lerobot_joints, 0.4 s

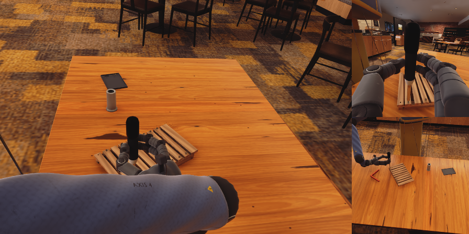R joints 17 68 -44 82 -74 70 78, 507 -440 190, -5 100 -2, 100 5 0, 23, tips 0 -23 176, 15 22 178, -15 23 177. Torso joints 866. Base. Camera 274 -962 708, 46 67 -58, 86 -50 10
{"j1.pos": 16.7, "j2.pos": 67.9, "j3.pos": -43.8, "j4.pos": 82.1, "j5.pos": -73.8, "j6.pos": 70.3, "j7.pos": 78.3, "grip.pos": 15, "thumb_x.pos": 0.0, "thumb_y.pos": -22.9, "thumb_z.pos": 176.2, "index_x.pos": 15.2, "index_y.pos": 22.3, "index_z.pos": 178.1, "middle_x.pos": -15.2, "middle_y.pos": 22.7, "middle_z.pos": 177.3, "t1.pos": 865.9, "forward.pos": 0.0, "left.pos": 0.0, "turn_left.pos": 0.0}

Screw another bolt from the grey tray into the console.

{"j1.pos": 16.3, "j2.pos": 69.1, "j3.pos": -43.6, "j4.pos": 83.9, "j5.pos": -71.1, "j6.pos": 70.9, "j7.pos": 81.1, "grip.pos": 5, "thumb_x.pos": 0.0, "thumb_y.pos": -0.6, "thumb_z.pos": 166.9, "index_x.pos": 15.2, "index_y.pos": 4.8, "index_z.pos": 171.9, "middle_x.pos": -15.2, "middle_y.pos": 5.5, "middle_z.pos": 170.6, "t1.pos": 865.8, "forward.pos": 0.0, "left.pos": 0.0, "turn_left.pos": 0.0}
